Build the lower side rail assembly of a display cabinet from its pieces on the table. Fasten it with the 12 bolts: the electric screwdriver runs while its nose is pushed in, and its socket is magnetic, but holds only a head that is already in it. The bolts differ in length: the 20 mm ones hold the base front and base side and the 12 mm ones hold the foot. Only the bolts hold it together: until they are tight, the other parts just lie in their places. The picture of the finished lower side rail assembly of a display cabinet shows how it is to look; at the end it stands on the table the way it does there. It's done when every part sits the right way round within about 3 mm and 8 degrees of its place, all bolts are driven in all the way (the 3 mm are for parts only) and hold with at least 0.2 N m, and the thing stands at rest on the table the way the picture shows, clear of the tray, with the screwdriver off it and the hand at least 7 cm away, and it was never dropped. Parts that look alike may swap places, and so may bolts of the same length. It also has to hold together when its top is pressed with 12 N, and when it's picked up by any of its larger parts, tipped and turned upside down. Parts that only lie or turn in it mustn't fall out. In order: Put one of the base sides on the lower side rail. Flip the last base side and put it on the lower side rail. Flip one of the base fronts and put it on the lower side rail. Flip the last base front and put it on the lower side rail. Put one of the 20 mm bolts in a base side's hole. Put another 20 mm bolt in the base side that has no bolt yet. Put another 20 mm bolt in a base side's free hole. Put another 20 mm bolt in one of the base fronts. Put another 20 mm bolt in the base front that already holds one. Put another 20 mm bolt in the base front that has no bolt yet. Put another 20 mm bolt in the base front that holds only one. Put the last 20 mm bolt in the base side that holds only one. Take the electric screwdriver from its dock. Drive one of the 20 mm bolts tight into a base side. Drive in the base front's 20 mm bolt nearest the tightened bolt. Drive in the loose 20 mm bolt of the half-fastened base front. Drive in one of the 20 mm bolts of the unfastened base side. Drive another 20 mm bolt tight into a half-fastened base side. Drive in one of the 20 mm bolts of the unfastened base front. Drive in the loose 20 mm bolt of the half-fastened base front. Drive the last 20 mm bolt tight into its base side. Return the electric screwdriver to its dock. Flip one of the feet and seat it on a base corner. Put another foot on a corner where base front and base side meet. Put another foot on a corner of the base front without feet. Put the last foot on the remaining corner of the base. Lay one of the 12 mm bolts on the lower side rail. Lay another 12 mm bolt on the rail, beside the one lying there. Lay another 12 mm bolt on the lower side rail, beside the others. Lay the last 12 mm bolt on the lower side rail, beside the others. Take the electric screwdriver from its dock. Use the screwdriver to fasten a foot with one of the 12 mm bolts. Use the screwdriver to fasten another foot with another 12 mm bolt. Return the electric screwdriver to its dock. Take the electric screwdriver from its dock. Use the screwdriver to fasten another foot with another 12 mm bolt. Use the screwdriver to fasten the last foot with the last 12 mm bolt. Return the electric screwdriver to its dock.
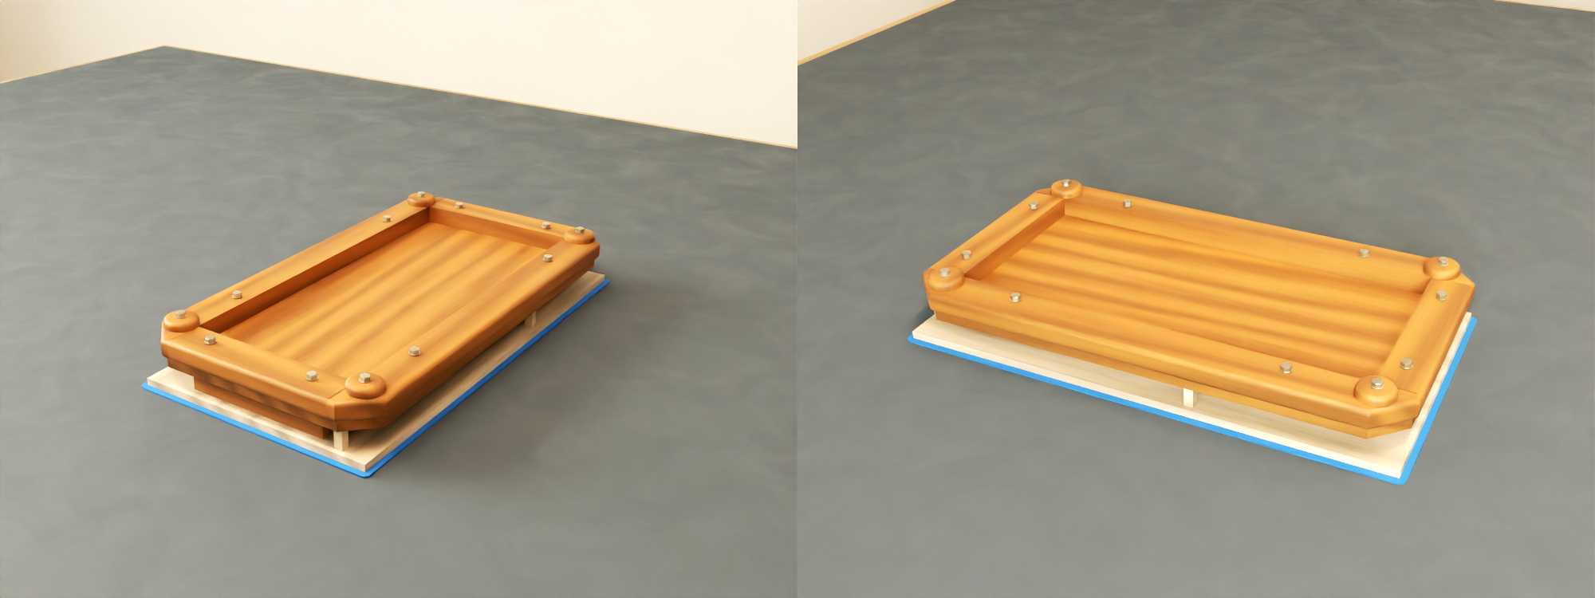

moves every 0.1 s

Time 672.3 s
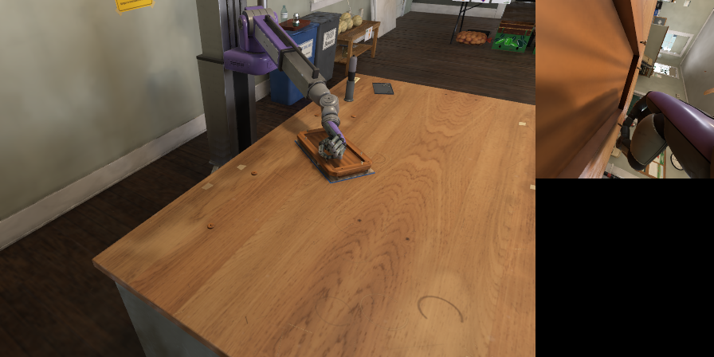C535 R547656508439547436572500431000t518542603i520553602m507534578r491530570l482531563e547622580

Rm500500501l501500502
hold
hold
hold
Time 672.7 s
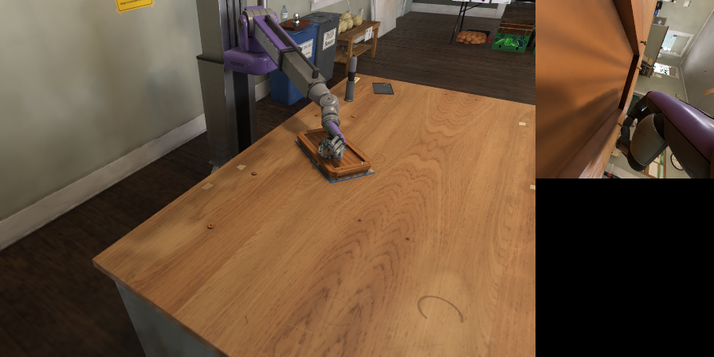C535 R547656508439547436572500431000t518542603i520553602m507533579r492530571l483531564e547622580

R499500500
R499501500m500500501
R499501500
R500501501
